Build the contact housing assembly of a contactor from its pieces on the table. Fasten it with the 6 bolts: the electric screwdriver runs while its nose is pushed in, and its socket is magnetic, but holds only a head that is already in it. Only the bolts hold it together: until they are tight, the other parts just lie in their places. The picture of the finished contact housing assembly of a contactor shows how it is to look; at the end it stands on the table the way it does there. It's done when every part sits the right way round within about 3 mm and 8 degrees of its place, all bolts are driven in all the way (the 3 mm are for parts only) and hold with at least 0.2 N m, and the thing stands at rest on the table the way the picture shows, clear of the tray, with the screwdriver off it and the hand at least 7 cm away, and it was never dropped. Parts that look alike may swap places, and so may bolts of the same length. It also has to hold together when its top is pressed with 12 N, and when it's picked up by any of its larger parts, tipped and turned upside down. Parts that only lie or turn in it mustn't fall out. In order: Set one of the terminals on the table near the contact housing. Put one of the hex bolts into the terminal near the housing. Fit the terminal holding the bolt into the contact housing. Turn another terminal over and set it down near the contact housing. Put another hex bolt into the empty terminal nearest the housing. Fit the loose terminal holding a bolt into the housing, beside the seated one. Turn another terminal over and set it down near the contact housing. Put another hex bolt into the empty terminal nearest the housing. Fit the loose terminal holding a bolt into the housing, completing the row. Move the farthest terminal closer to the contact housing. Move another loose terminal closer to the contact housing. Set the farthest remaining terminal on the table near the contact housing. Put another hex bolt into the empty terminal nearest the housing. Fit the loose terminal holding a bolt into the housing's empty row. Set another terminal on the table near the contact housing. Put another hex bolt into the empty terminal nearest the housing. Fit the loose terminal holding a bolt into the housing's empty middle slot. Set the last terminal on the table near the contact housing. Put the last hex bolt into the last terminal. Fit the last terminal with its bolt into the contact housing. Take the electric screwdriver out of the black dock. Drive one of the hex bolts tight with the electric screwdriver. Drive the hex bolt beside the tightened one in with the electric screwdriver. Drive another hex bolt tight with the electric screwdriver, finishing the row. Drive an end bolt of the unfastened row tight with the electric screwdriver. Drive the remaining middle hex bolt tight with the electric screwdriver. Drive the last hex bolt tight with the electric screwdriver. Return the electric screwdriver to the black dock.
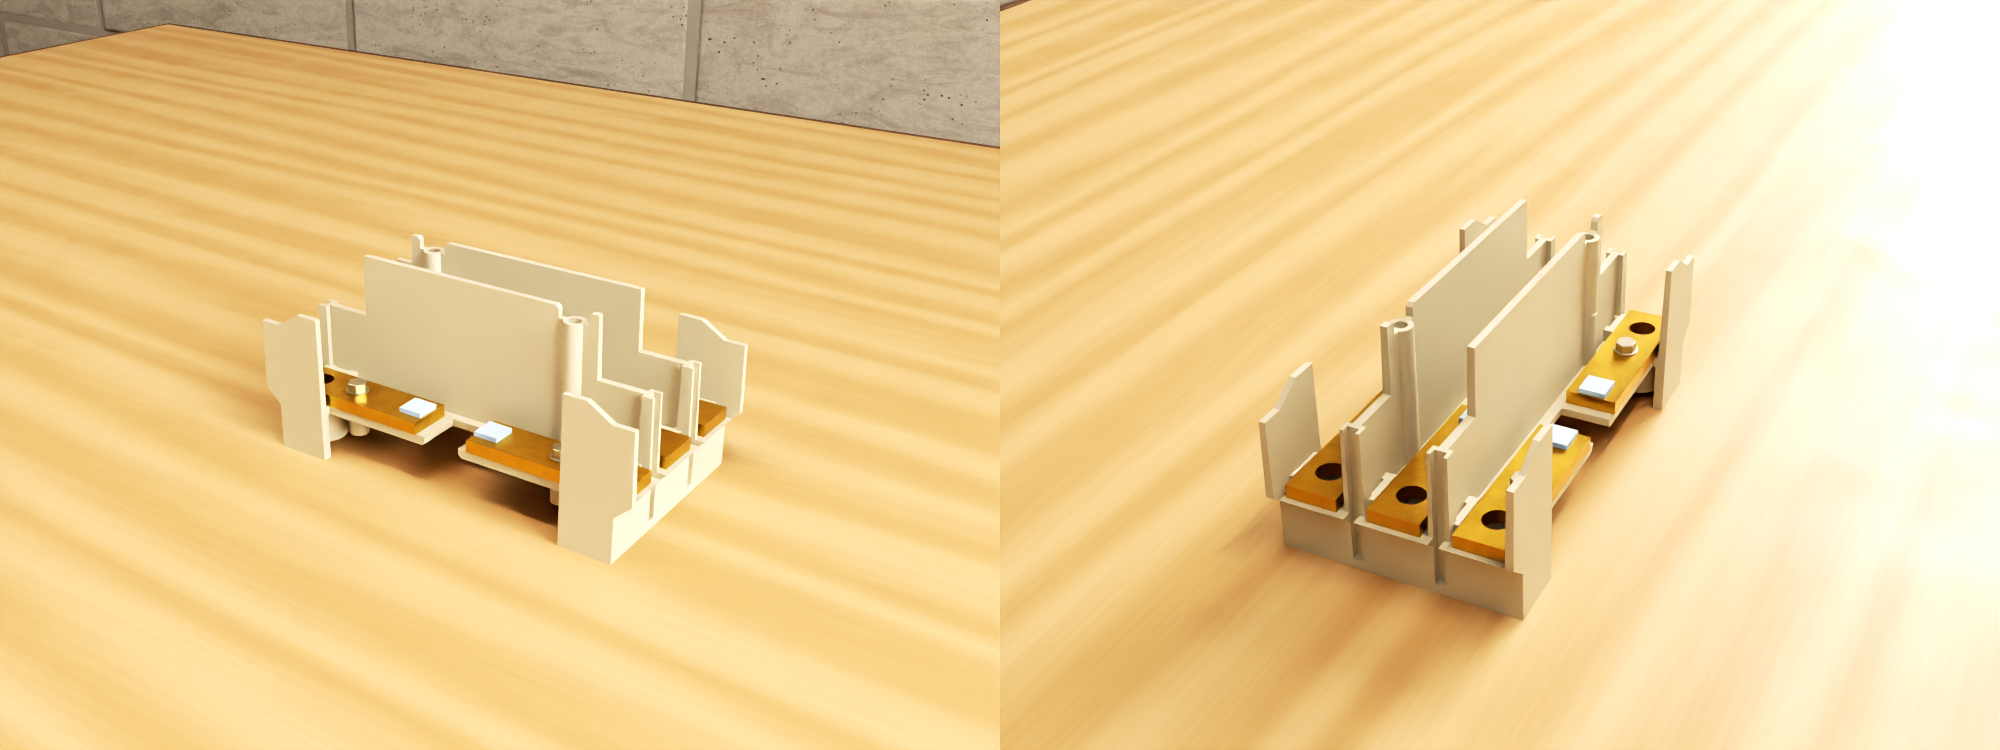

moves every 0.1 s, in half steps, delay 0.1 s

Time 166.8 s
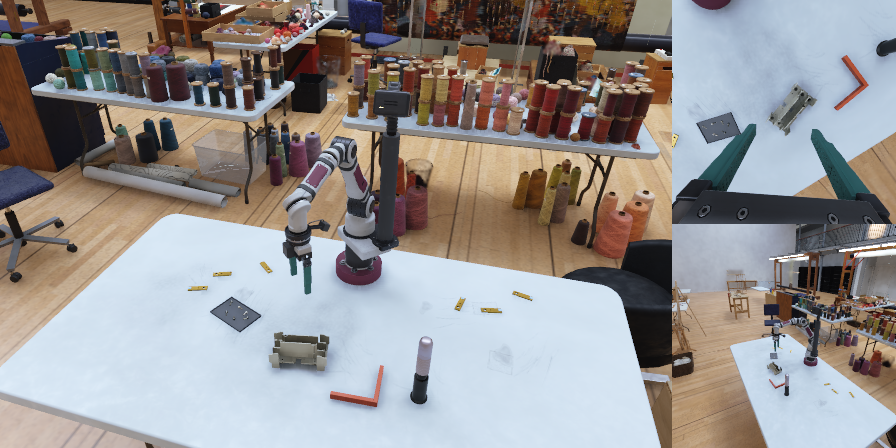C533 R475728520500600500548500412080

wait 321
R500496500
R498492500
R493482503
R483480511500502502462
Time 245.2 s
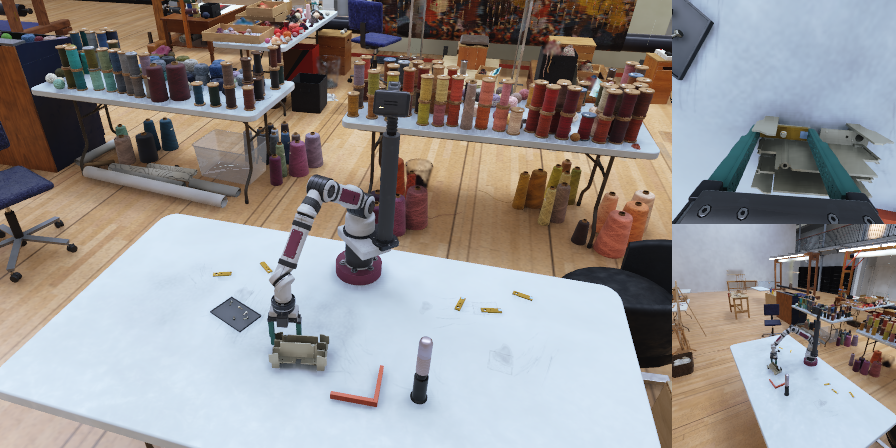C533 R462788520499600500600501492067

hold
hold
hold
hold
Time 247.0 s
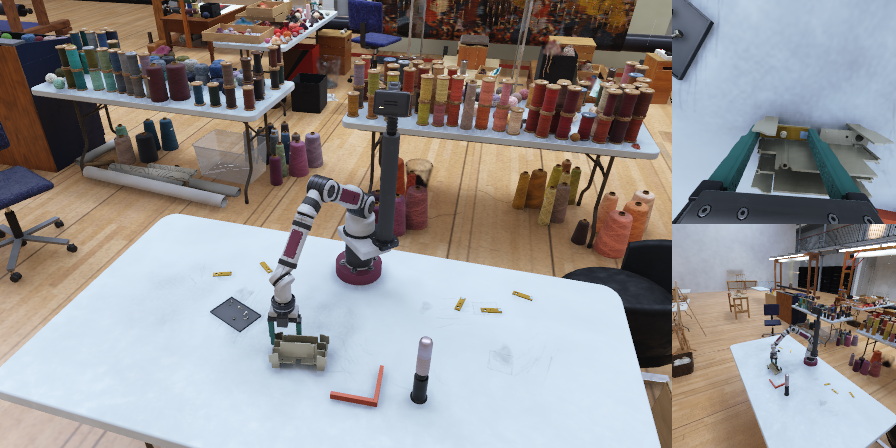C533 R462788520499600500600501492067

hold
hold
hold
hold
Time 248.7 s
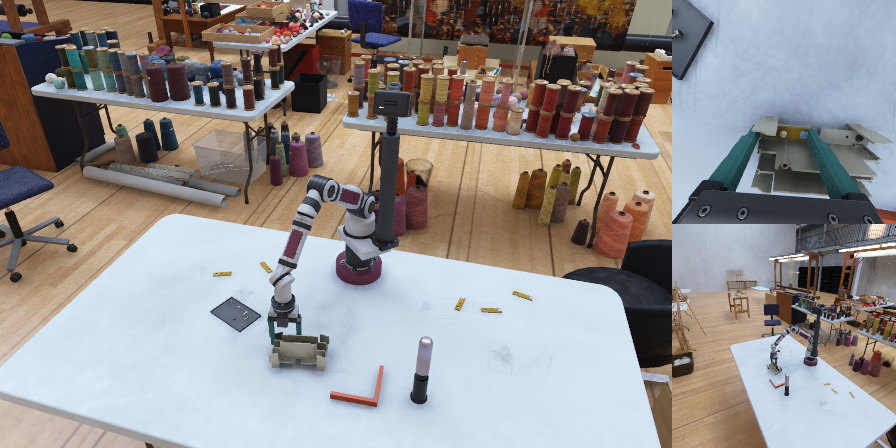C533 R462788520499600500600501492067

hold
hold
hold
R500500500500500500514
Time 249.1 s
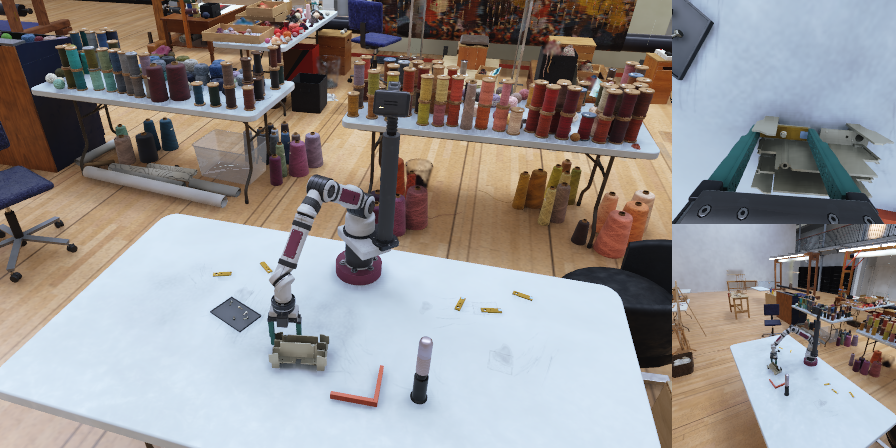C533 R462788520499600500600501492067

R500500500500500500508
hold
hold
hold
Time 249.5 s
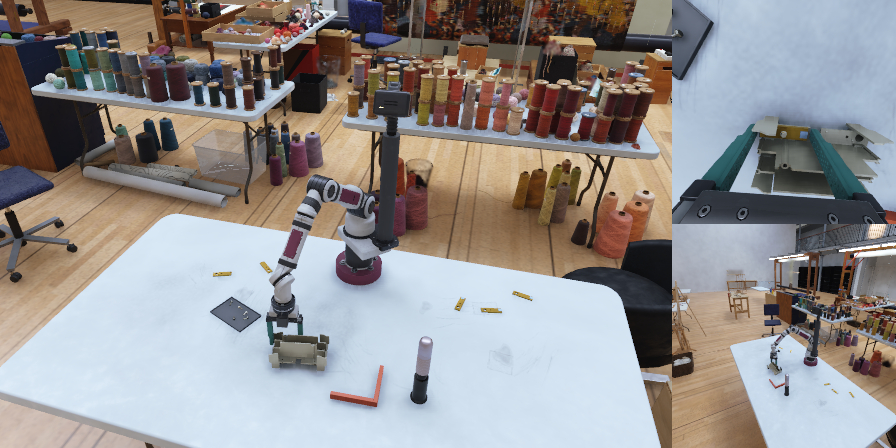C533 R462788520499600500600501492080

R500496500
R500490500
R498476500
R498460502
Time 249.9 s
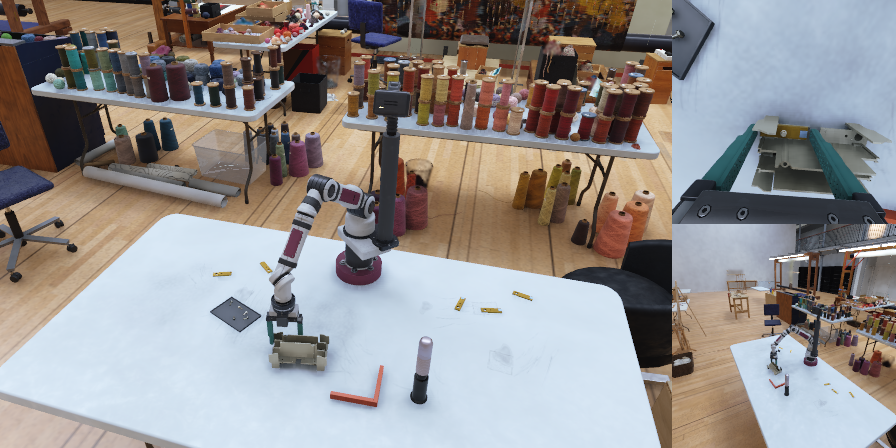C533 R462787520499600500600501492075

R498446500
R500440502
R496442507502502498500
R490450518507502497505
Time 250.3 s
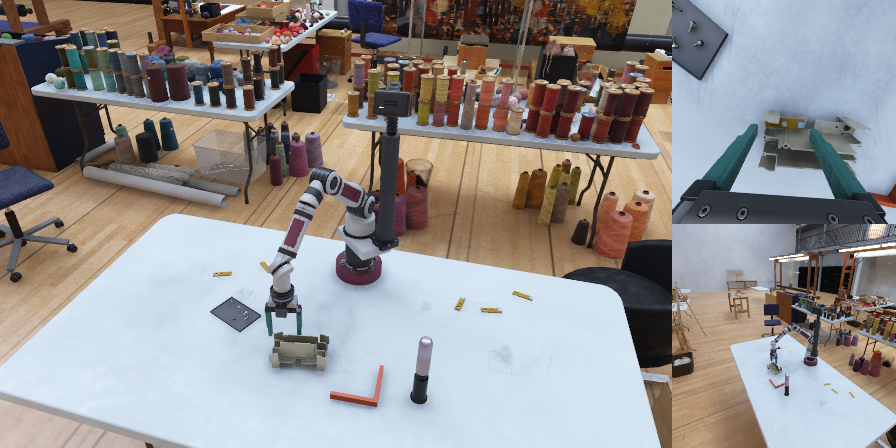C533 R461775520499600500600501492075

R475470542515504497500
R462492566526508495500
R454508584532512492500
R452516594534516493500
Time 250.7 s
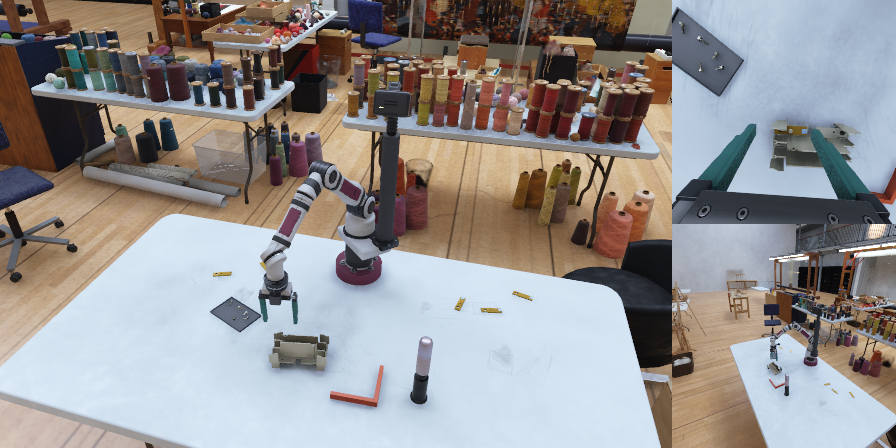C533 R457770528502600509599499489080

R453518601535518491500
R454516605535518491500
R455516607535518489500
R459516608535520489500
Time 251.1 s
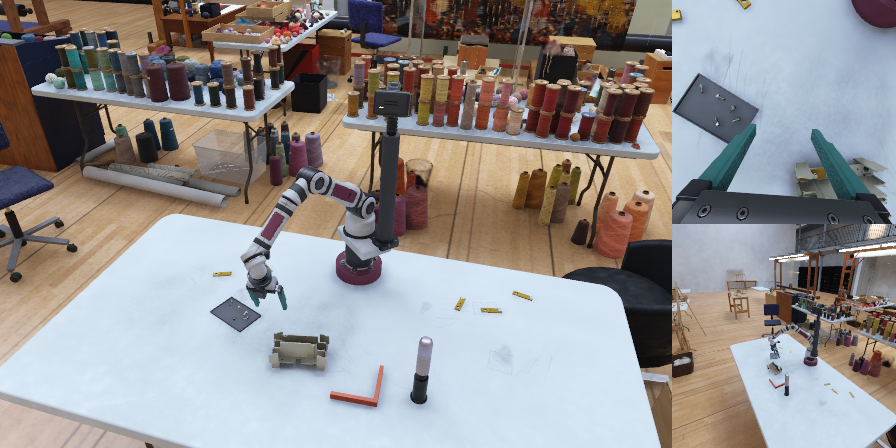C533 R446773551512593534597496475080

R463516611533522486500
R467514612533524486500
R471514610531526486500
R474514607531526486500
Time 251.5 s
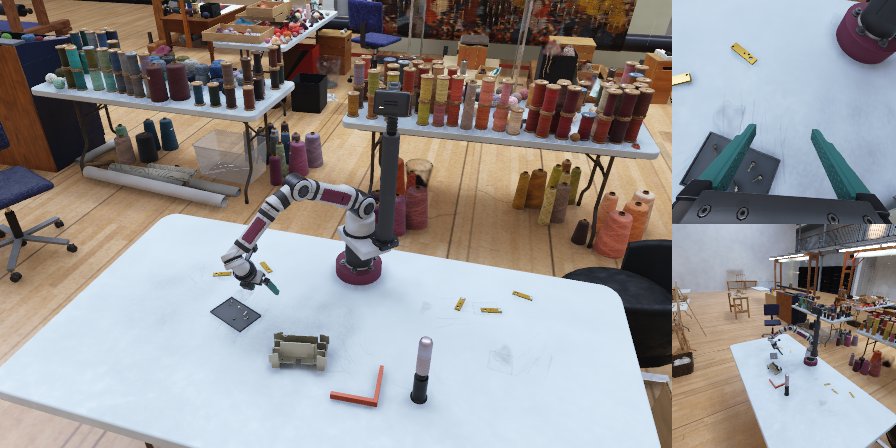C533 R440775571526584548592494461080

R476514607530528486500
R480514606530530486500
R486514605528532485500
R491516602527532487500
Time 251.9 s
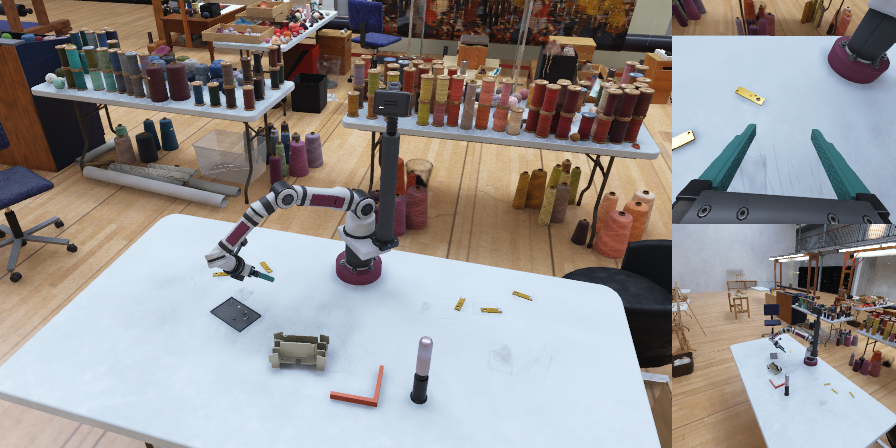C533 R435777593545569556581495441080

R494518601525532487500
R495520593523532486500
R497524575518526490500
R499526553511518494500
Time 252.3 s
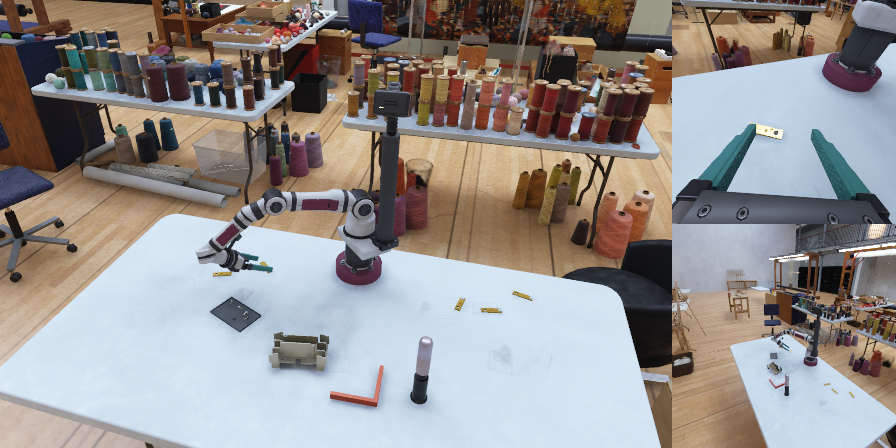C533 R434780613565555553564499423080

R500522531507510497500
R499514514
hold
hold
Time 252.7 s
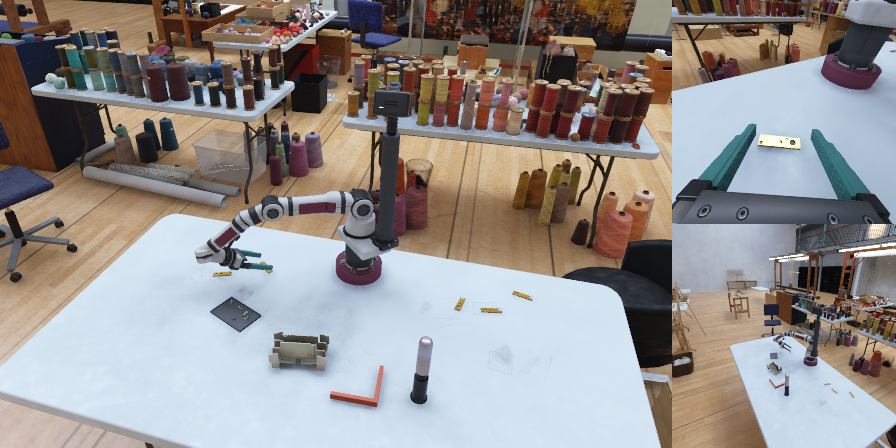C533 R434784620571549550557502418080

hold
hold
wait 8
R500502500
R500506502
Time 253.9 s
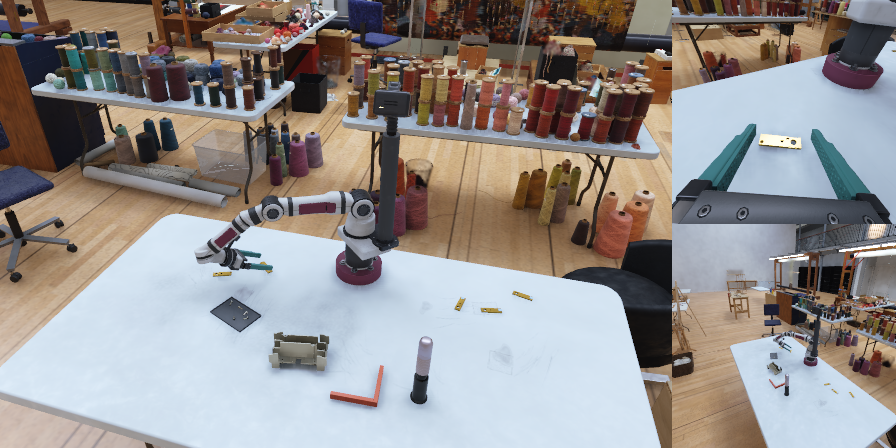C533 R434784620571550550557502418080

R498514502
R496522501
R496524501
R498520502
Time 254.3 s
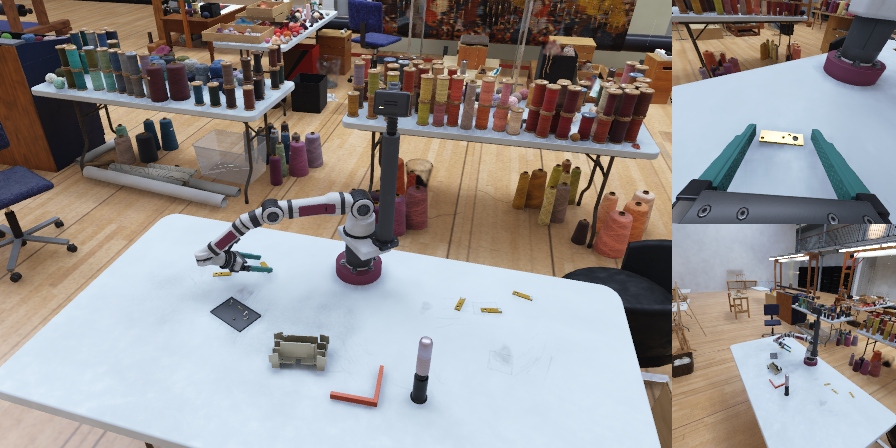C533 R433788620571549550557502418080

R498514502
hold
R500502500
hold
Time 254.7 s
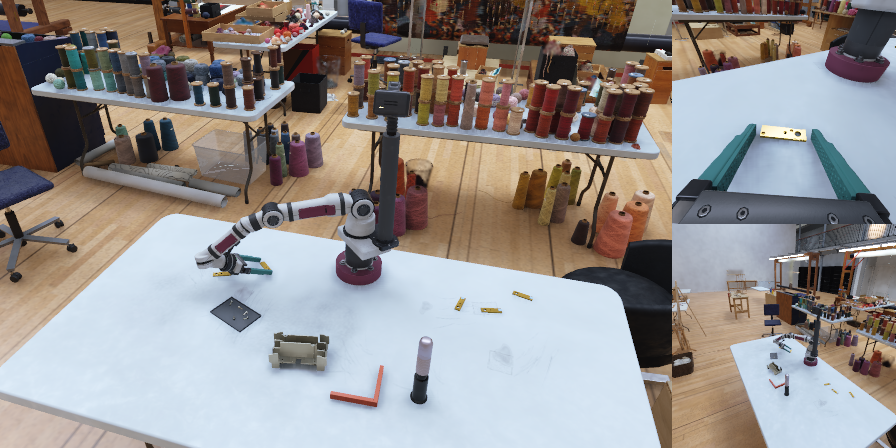C533 R433790620571549550557502418080

hold
hold
R500500500500500500482
hold
hold
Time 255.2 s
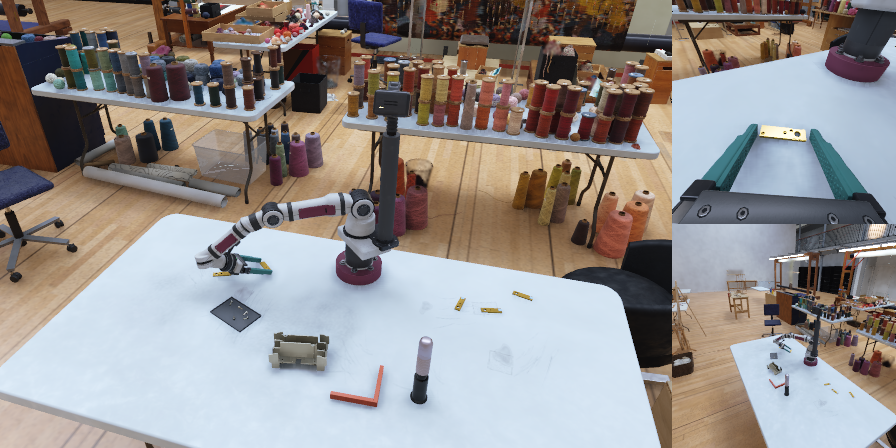C533 R433790620571550550557502418069

hold
hold
R500500500500500500492
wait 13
R500496500
R500488500502502502500
R501472494505506505500
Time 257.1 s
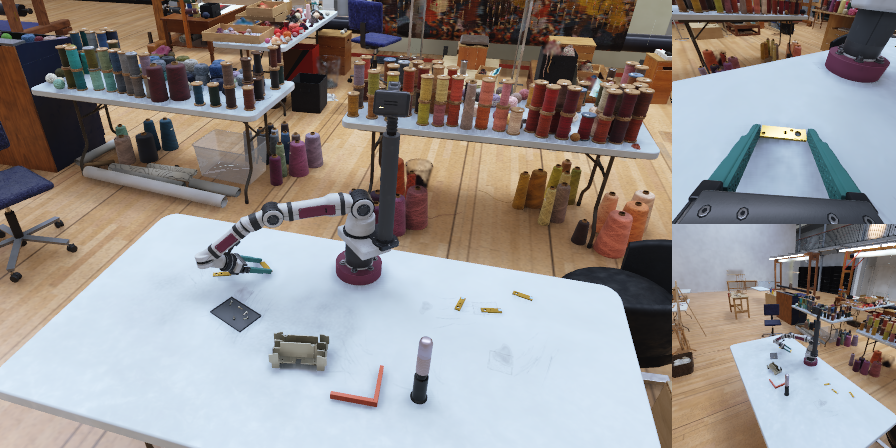C533 R433790620571550550557502418067

R504462482512512511500
R508462463528524522500
R510466443544538534500
R515474429553550541500
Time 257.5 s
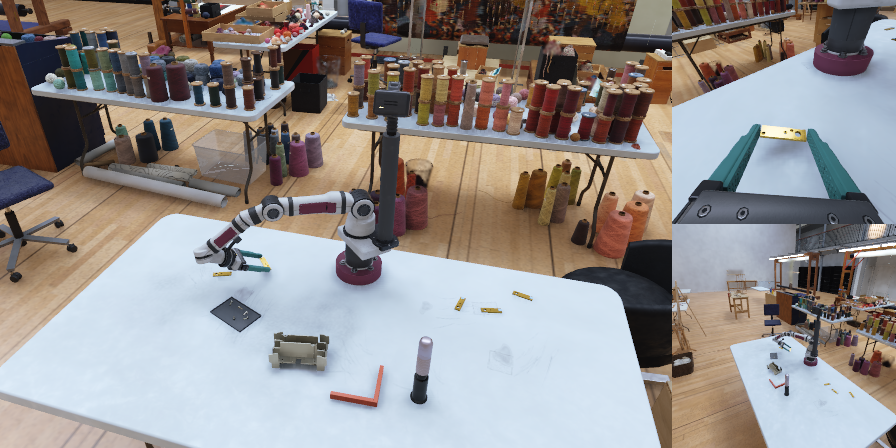C533 R434782613570552549541526413067

R518482424558556547500
R518490422560558545500
R518492422560560545500
R522494423561560543500
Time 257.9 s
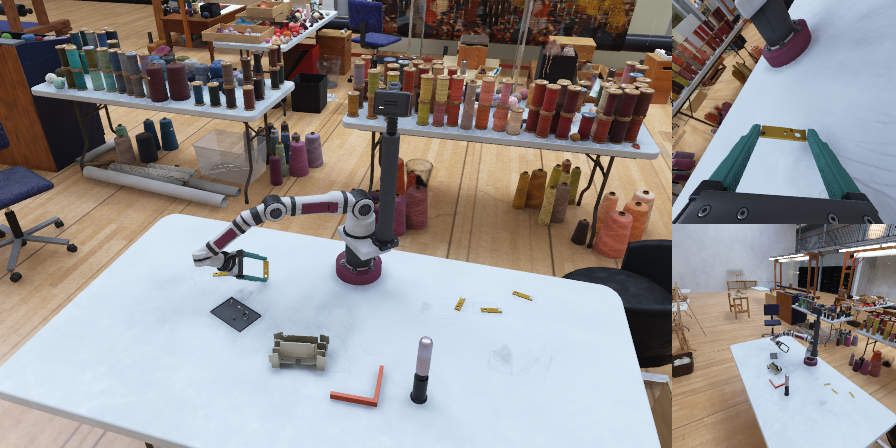C533 R437780599571555544499564423067

R524494421561562541500
R526496422561562539500
R528498424562562537500
R528500426562564535500
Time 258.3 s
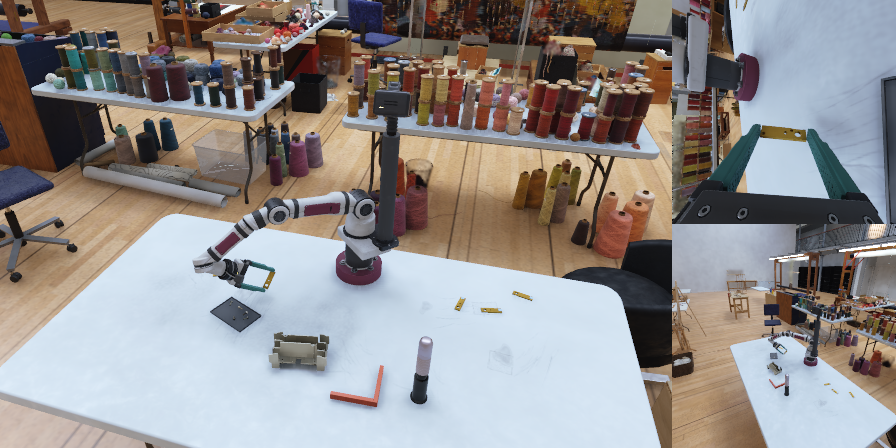C533 R442779583571558539452581467067

R529502426560564535500
R529502426561564533500
R531502427563562531500
R533504427564564527500
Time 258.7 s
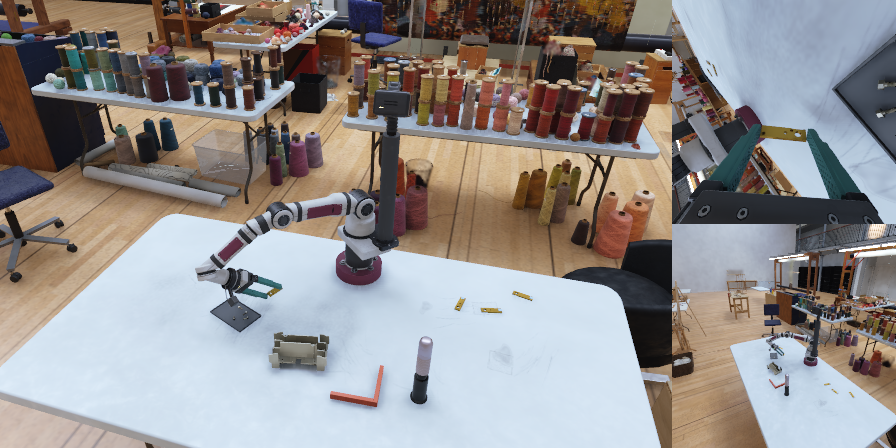C533 R448779569573560533432567529067

R536508426564564525500
R538514426564562525500
R539520430563560523500
R537526438557554520500
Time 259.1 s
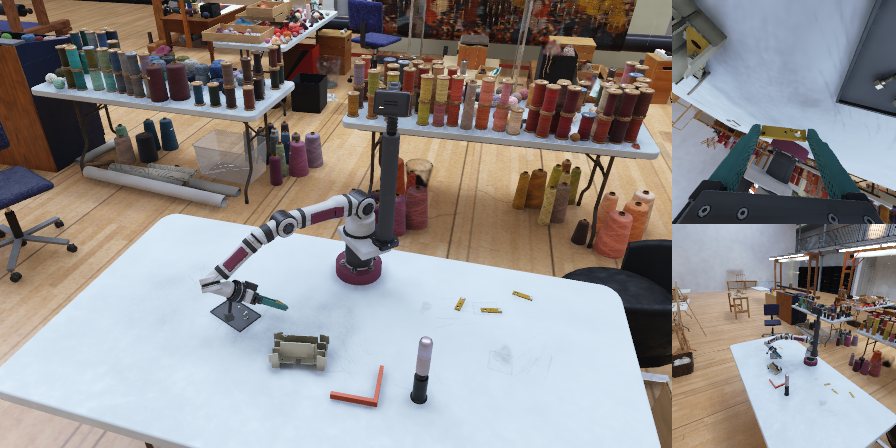C533 R455781554575560529446529579067

R531532449546546514500
R519538467529530508500
R510536484515516505500
R503528495
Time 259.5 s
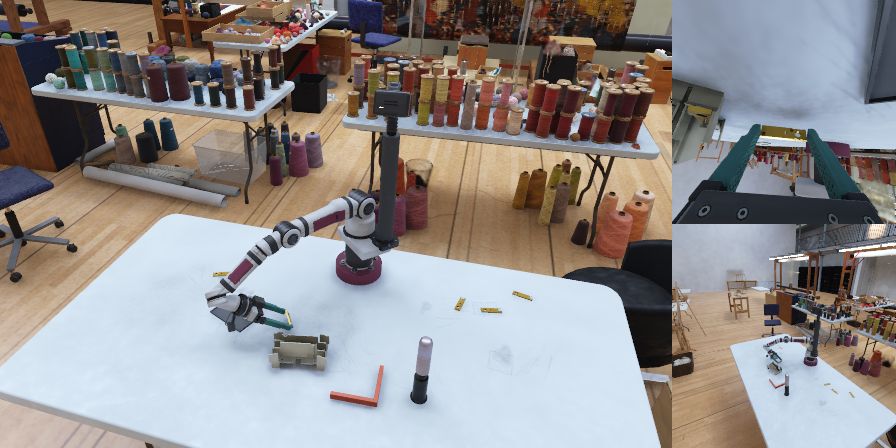C533 R461789545577559525470498595067

R500518498
R498510500
R498504500
R500502500
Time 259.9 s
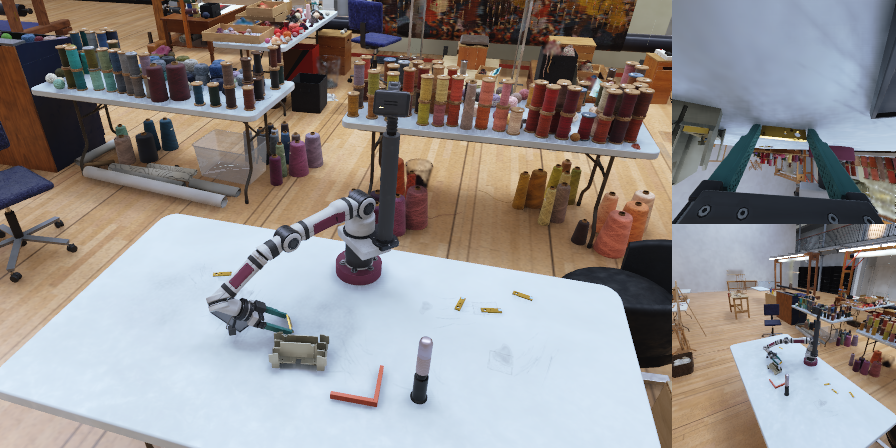C533 R461791545577559525470498595067

hold
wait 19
R500500500500500500514
hold
hold
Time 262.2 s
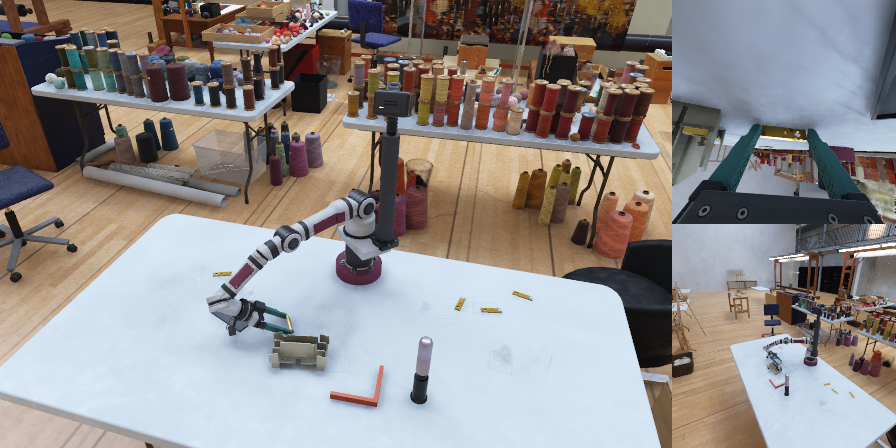C533 R461791545577559525470498595067

hold
hold
R500498500
R500492502
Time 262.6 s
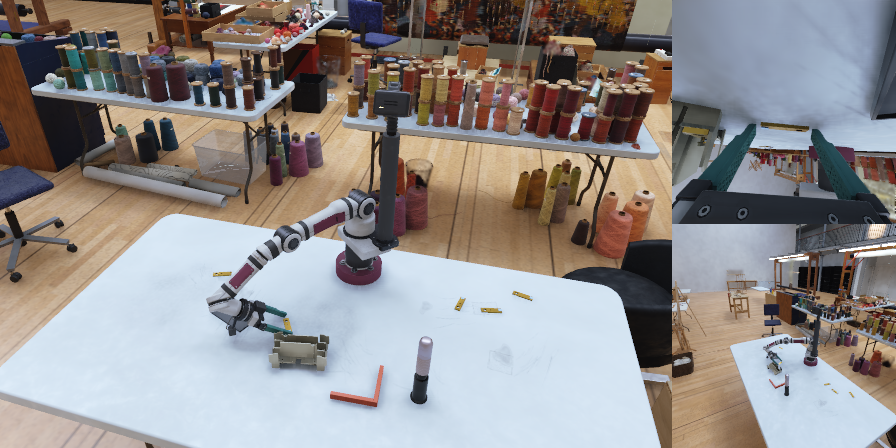C533 R461791545577559525470498595080

R495480503498496502500
R491468506495490503460
R476468516490472508460
R462474527485456515460
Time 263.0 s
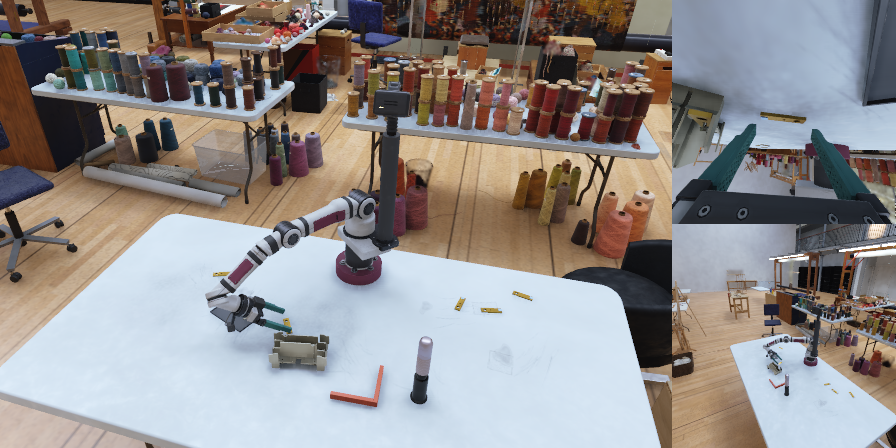C533 R459786547573562529462501593080

R444482533482440519500
R432490533480428518460
R421494529482422517464
R416496523487418516500
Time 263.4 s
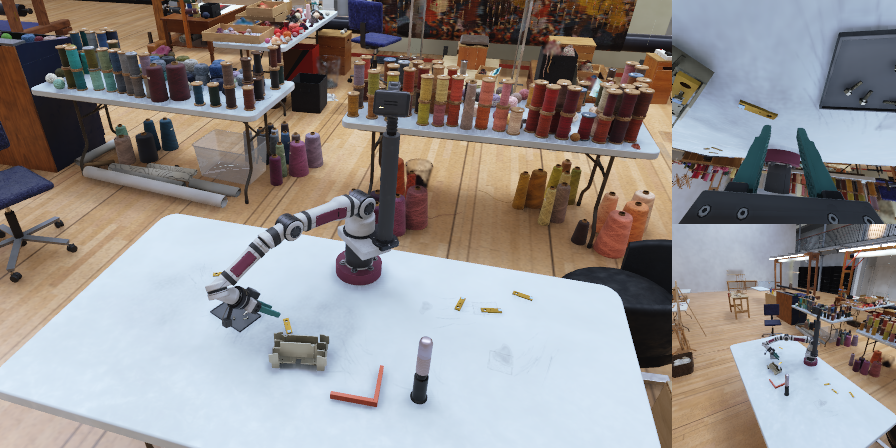C533 R445783553546575548424505565023

R409496514491416512500
R405496503494416511500
R406498493498418510500
R409500485502420509500
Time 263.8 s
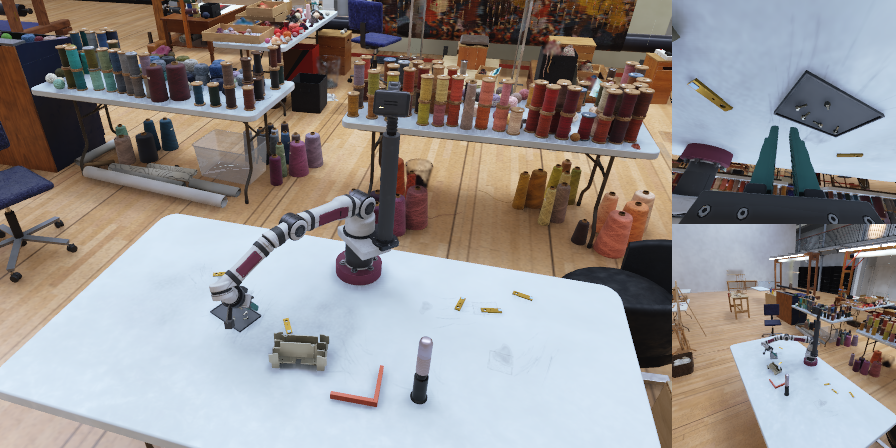C533 R428783555513580559402502520015

R426508483505434505500
R446516487505454505500
R469518492504474503500
R487514495
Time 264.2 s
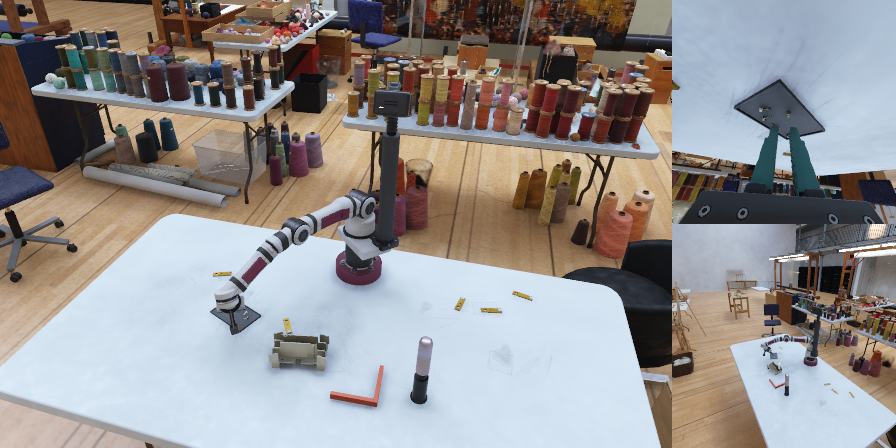C533 R415785552486578562402499479015

R496508497500496502500
hold
hold
hold
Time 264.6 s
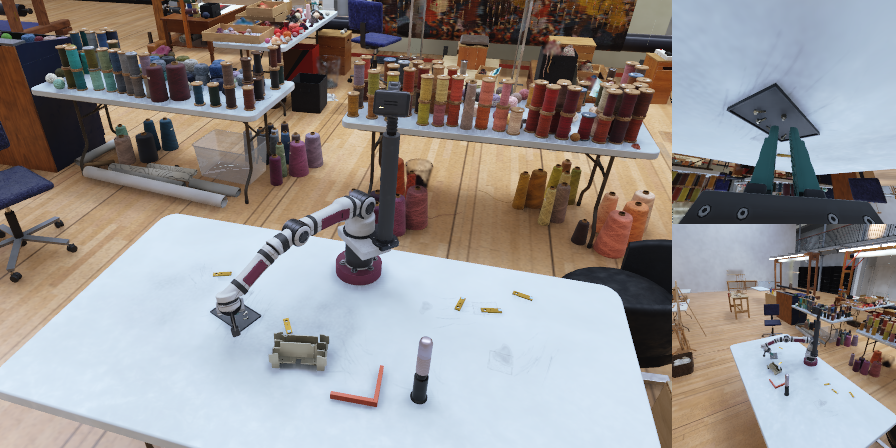C533 R414786552484578561403498476015

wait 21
R500502500
R500504500
R502512500
R502518500
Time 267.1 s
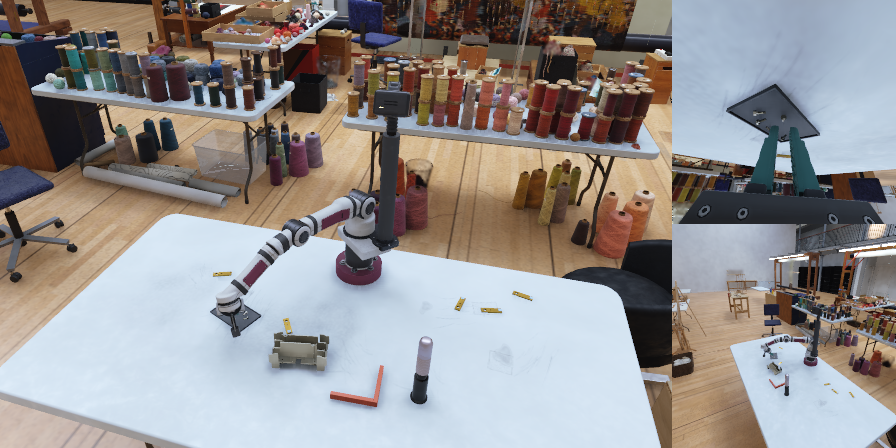C533 R414787552484578561403498476015

R502520500
R500518500
R500514500
R500508500
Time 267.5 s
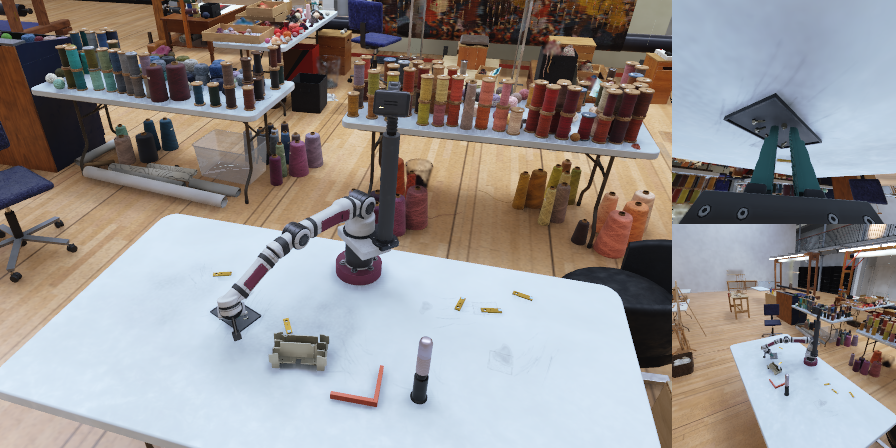C533 R414790552484577561403499476015

hold
R500500498500500500485
hold
hold
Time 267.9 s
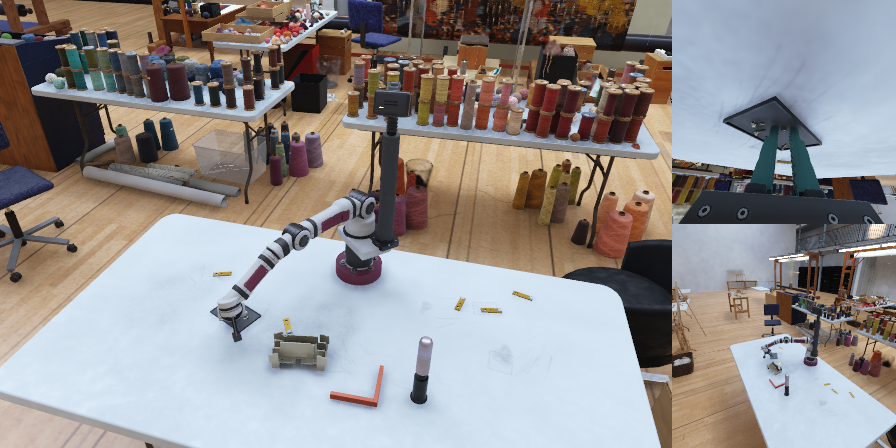C533 R414791552484577561403498476009

hold
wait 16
R500496500
R500488500498500498500
R504474501499496494500
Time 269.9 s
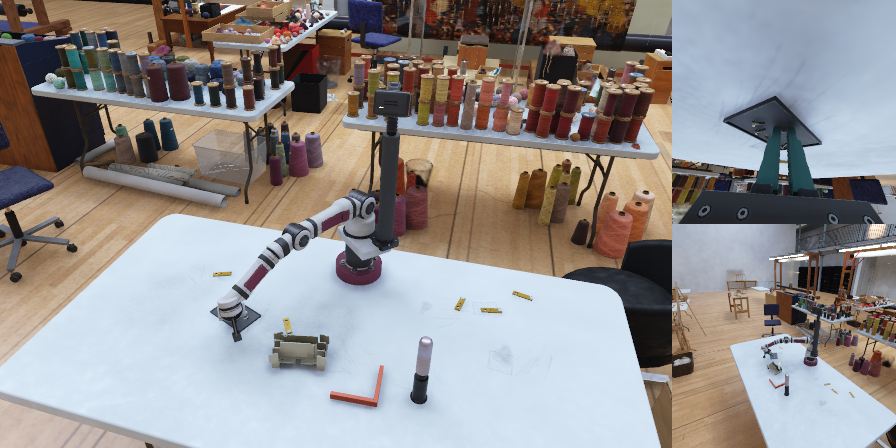C533 R414790552484578561403499476008

R513464499497486483500
R526462495495470464500
R540466494491456445500
R555476493485442434500
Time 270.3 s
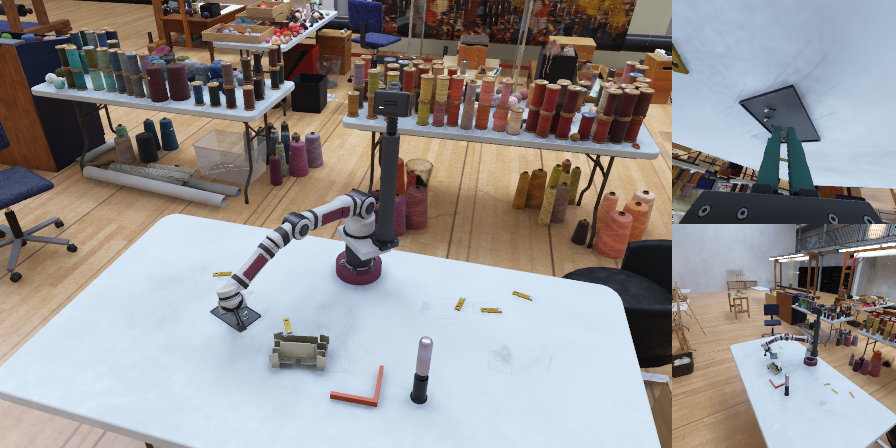C533 R419783551491583555411519458008

R563484491478434428500
R572490488472430429500
R577492485465430434500
R577494483458428438500
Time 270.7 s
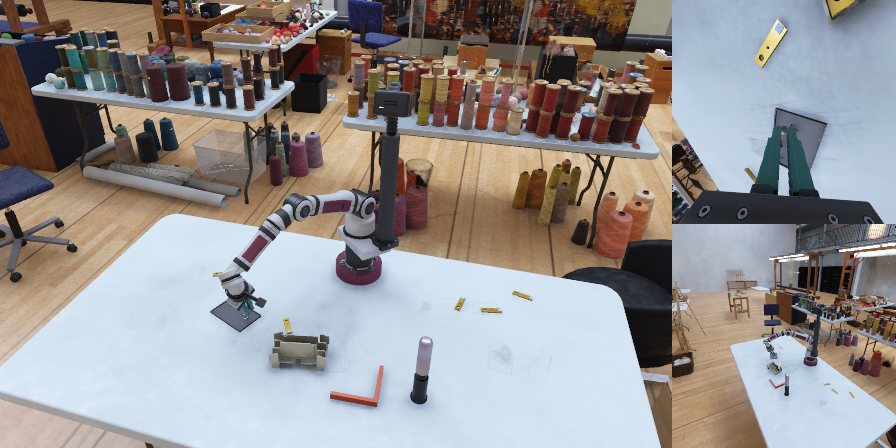C533 R432781548507591542451540422008

R577496481454426444500
R577502481449428451500
R573510482451436461500
R556518487459452473500
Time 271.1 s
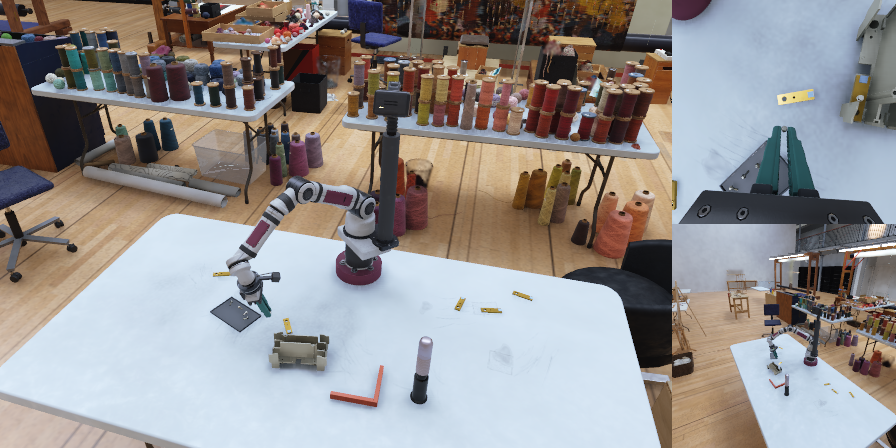C533 R448781545526595519509518402008

R537522491471468484500
R517520495486484491500
R506514499495494497500
hold
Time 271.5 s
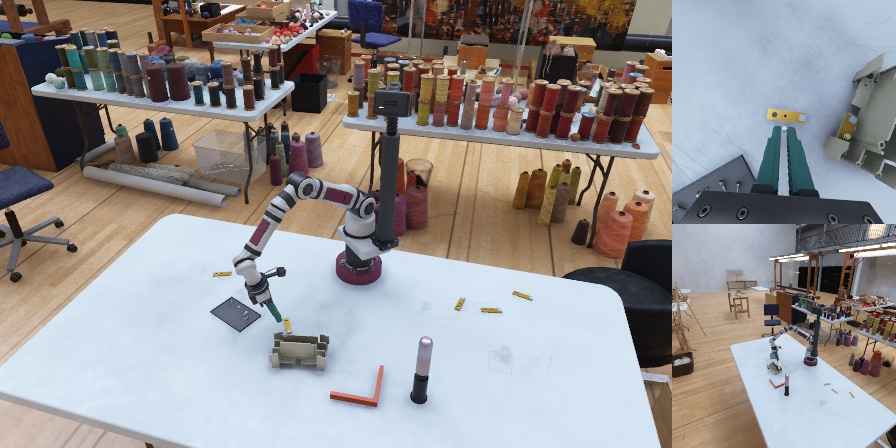C533 R455784543533594509530499404008

hold
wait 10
R502500500
R506502501
R514506503
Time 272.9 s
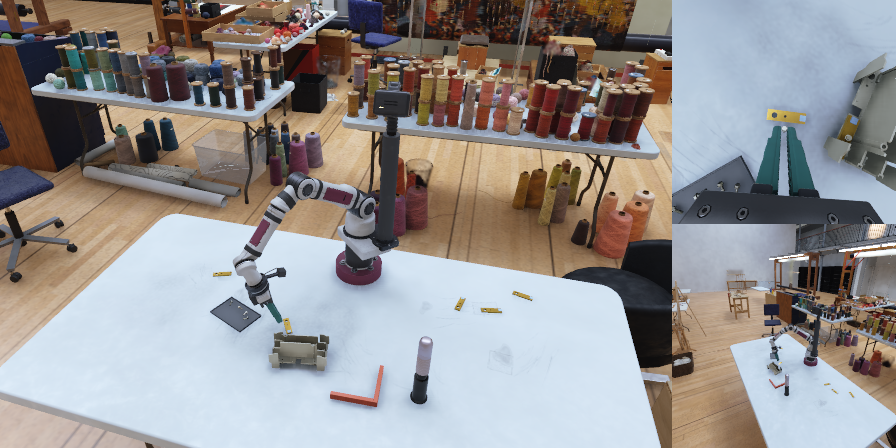C533 R455785543533594509530499404008

R523510507
R525512507
R517514506
R510514502
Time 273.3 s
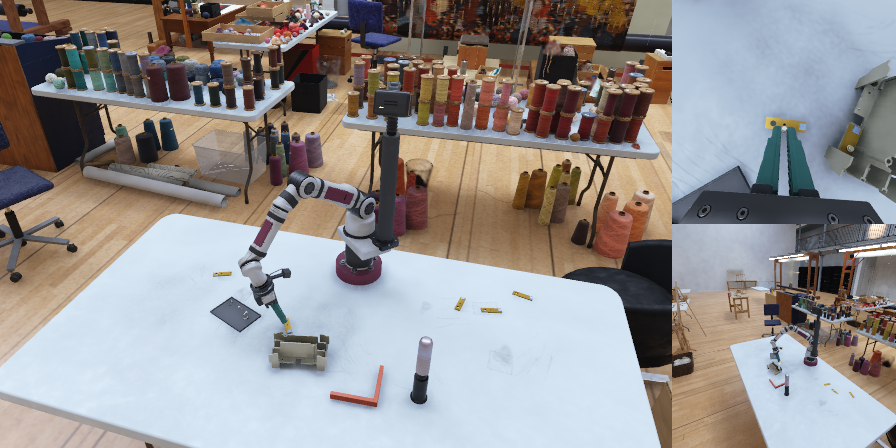C533 R459787544533594509530499404008

R506512501
R502508500501500496500
R504504501502500492500
R504504501504500489500
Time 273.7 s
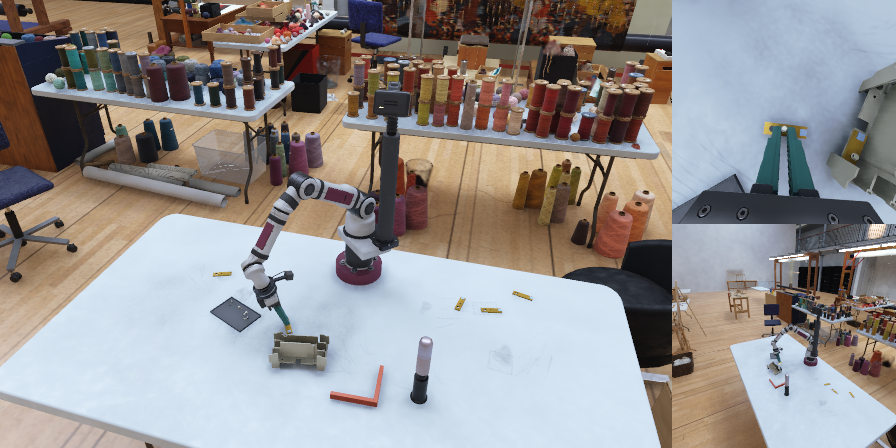C533 R460789545535593509530498404008

R502504498505500487500
R500502500505500485500
R500500500503500484500
R498502500503500484500
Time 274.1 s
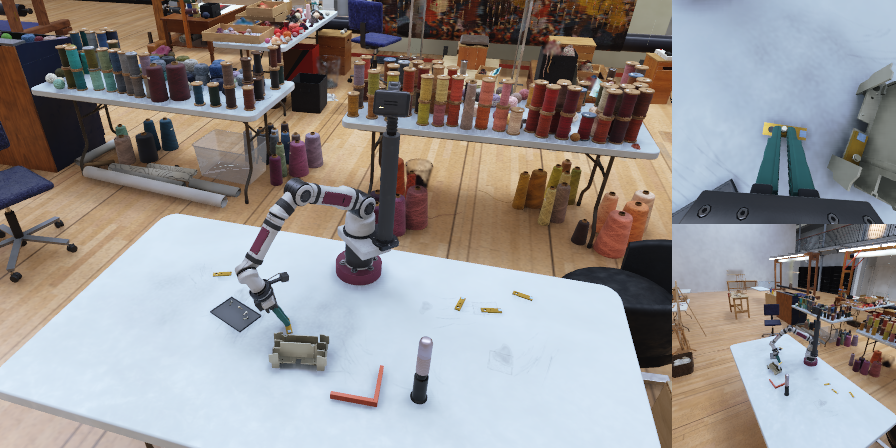C533 R461790545543590512530499404008

R498502498505500485500
R498500498505500487500
R500500500502500492500
R500500500501500496500
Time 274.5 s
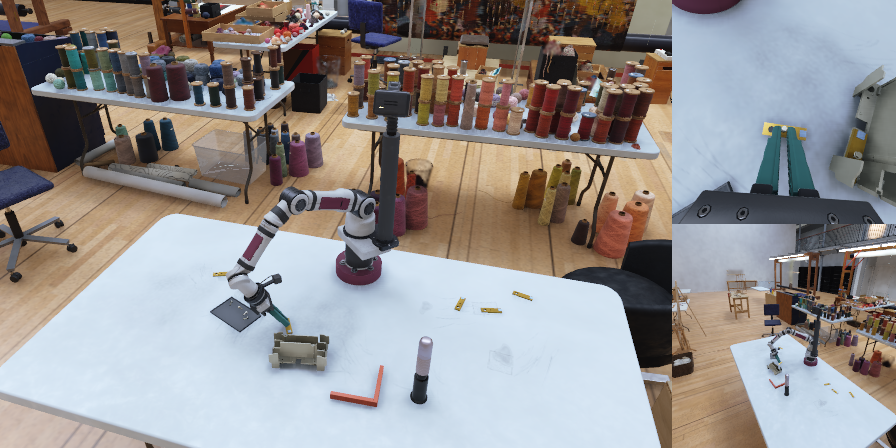C533 R461790544552584515529499404008

hold
hold
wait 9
R500500500500500500514
R500500500500500500507
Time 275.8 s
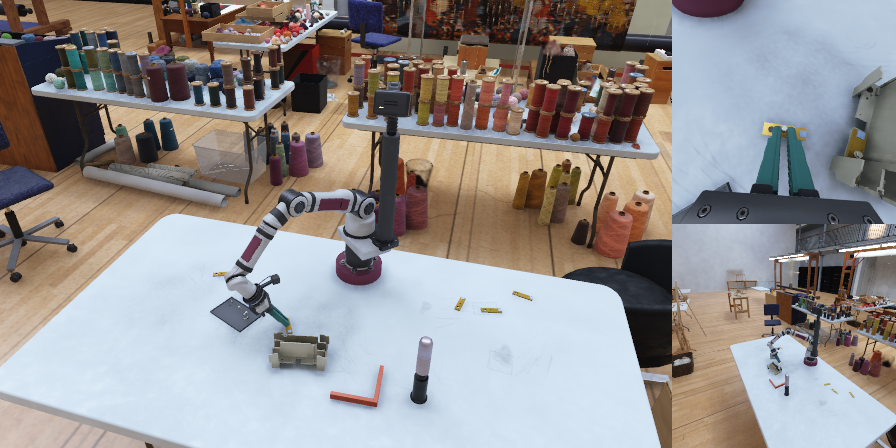C533 R461790544553583516529499404008

hold
hold
hold
R500496500
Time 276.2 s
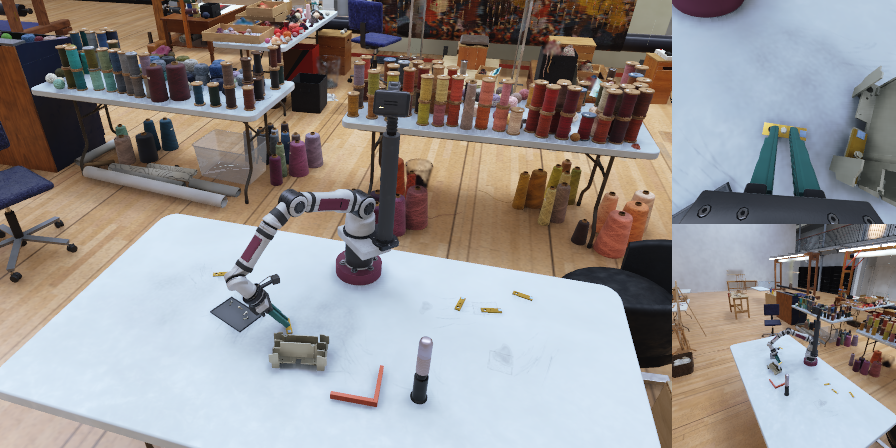C533 R461790544553583516529499404015

R500488500500500502540
R500476502501500506540
R502472502501500515540
R502478502501498527540
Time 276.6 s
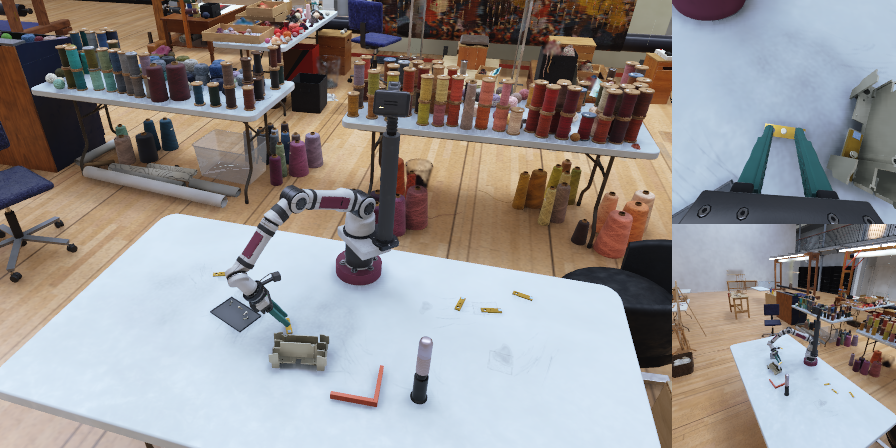C533 R461786545551585516529500404038

R502488502501498537535
R502494500495500544500
R502498498490500547500
R501500496485502544500
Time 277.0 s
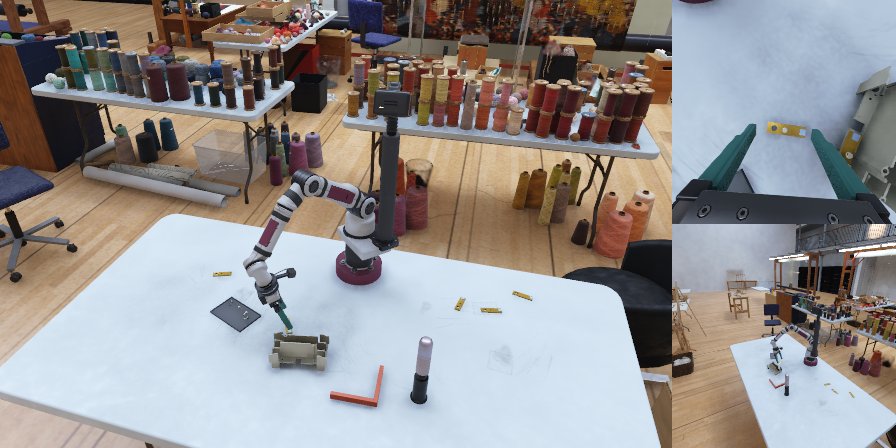C533 R461785545526596513529506404080

R501502496482502537500
R501510494484502527500
R503514496488502518500
R502512498
